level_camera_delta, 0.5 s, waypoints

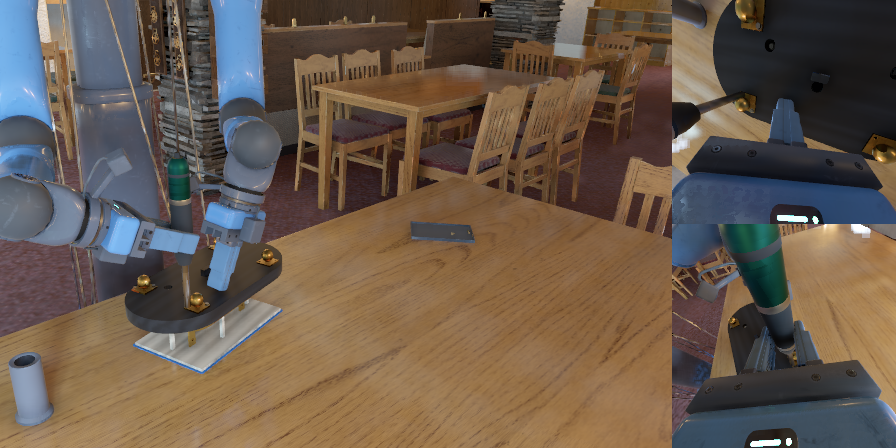R -208 357 793, 69 41 59, 65 0 -76, 30. L -171 457 857, -25 94 -25, 44 34 83, 0. Base. Camera 573, 1 38 92, 100 -3 0

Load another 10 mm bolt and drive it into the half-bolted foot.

R500496502500499501470 L499514502501500501500 B500500500
